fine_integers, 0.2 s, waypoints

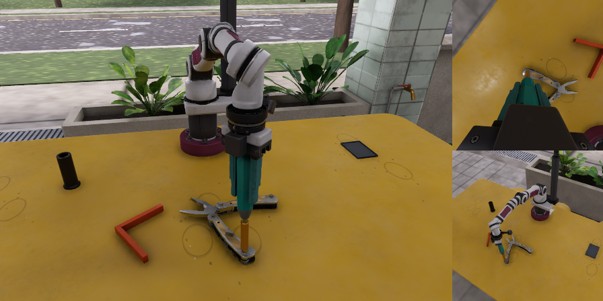R 560 22 185, 2 -1 -100, -75 -66 -1, 30. Camera 1041 -95 548, -87 15 -48, 17 99 0
56012,2207,18545,-28647,12858,-332,3013

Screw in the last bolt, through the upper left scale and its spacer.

56013,2210,18245,-28679,12862,-329,0
